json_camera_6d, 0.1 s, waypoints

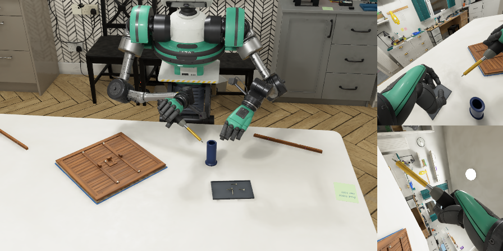R -102 1 1564, -65 70 -30, 17 -25 -95, 0, tips 35 65 102, 20 38 69, 6 35 70, -9 30 66, -22 29 63. L 131 46 1533, -32 78 54, 49 -35 80, 4, tips 17 -33 107, 18 -61 108, 6 -43 74, -10 -40 66, -21 -39 59. Base. Camera 1027, 0 -85 -53
{"right": {"position": [-0.102, 0.001, 1.564], "rotation": [0.743, 0.668, -0.041, 0.170, -0.247, -0.954], "gripper": 0.000, "thumb": [0.035, 0.065, 0.102], "index": [0.020, 0.038, 0.069], "middle": [0.006, 0.035, 0.070], "ring": [-0.009, 0.030, 0.066], "little": [-0.022, 0.029, 0.063]}, "left": {"position": [0.131, 0.046, 1.533], "rotation": [-0.807, -0.525, 0.272, 0.495, -0.348, 0.796], "gripper": 0.004, "thumb": [0.017, -0.033, 0.107], "index": [0.018, -0.061, 0.108], "middle": [0.006, -0.043, 0.074], "ring": [-0.010, -0.040, 0.066], "little": [-0.021, -0.039, 0.059]}, "base": [0.000, 0.000, 0.000]}

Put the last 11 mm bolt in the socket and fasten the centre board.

{"right": {"position": [-0.107, -0.025, 1.538], "rotation": [0.707, 0.692, 0.143, 0.208, -0.010, -0.978], "gripper": 0.000, "thumb": [0.034, 0.069, 0.099], "index": [0.020, 0.044, 0.055], "middle": [0.006, 0.043, 0.057], "ring": [-0.011, 0.041, 0.055], "little": [-0.022, 0.041, 0.048]}, "left": {"position": [0.168, 0.005, 1.510], "rotation": [-0.877, -0.385, 0.287, 0.395, -0.240, 0.887], "gripper": 0.005, "thumb": [0.017, -0.033, 0.106], "index": [0.018, -0.061, 0.108], "middle": [0.006, -0.043, 0.073], "ring": [-0.010, -0.040, 0.065], "little": [-0.021, -0.039, 0.060]}, "base": [0.000, 0.000, 0.000]}
